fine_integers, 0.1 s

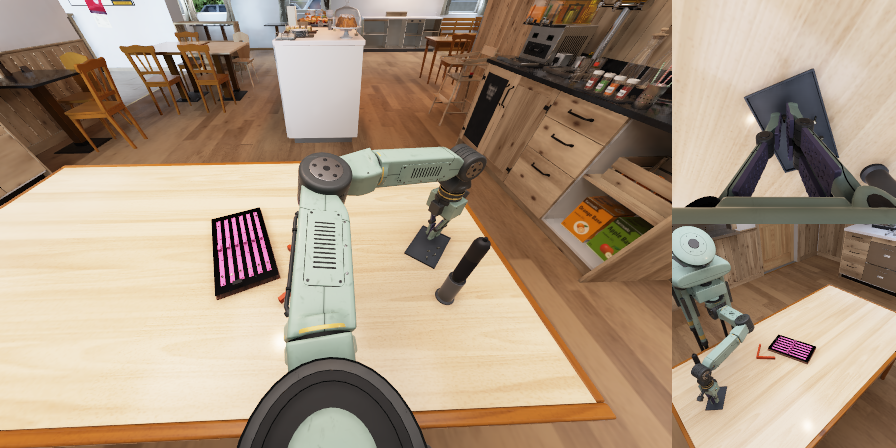R 712 -327 37, 1 0 -100, -88 -48 -1, 6. Base. Head -2 45. Camera 237 -3 559, 71 -2 -71, -4 -100 0
71234,-32695,3655,-26957,16015,-71,562,0,0,0,-351,7871

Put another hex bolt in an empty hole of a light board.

70082,-28719,4829,-28458,13149,-59,367,0,2,0,-353,7871
